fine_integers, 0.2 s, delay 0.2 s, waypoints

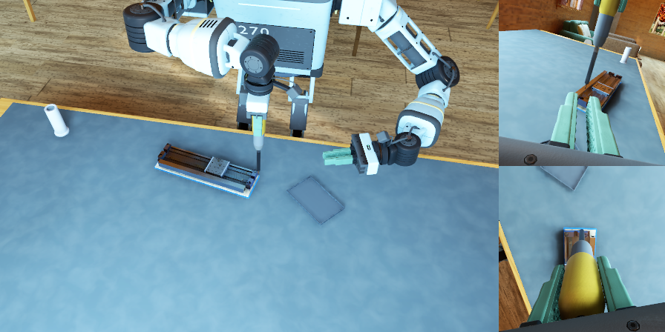R 481 30 264, 1 0 -100, 100 7 1, 34. L 456 216 151, 25 -96 -9, -97 -25 1, 12. Base. Camera 1236 161 1013, -63 -13 -76, -19 98 -1
48058,3035,26419,21370,22950,44,3436,45578,21631,15125,14745,-11277,13379,1170,0,0,0

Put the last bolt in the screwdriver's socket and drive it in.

48612,490,22532,21485,22809,48,37,45566,22750,15220,14805,-11314,13299,1170,-2,-52,0
